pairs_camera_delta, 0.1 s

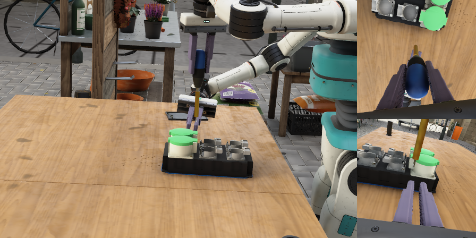R 43 23 1872, -14 47 -87, -98 -16 7, 11. L 61 -150 1776, -8 91 41, -95 6 -31, 36. Base. Camera 1363, 6 -96 -27

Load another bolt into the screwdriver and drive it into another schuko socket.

R: position x=+0 y=-7 z=+13 rotation rx=+3.7 ry=-4.2 rz=+6.3 | L: position x=+23 y=+6 z=-41 rotation rx=+2.2 ry=+0.7 rz=-2.1 grip=-10 | base forward=+0 left=+0 turn_left=+0.0
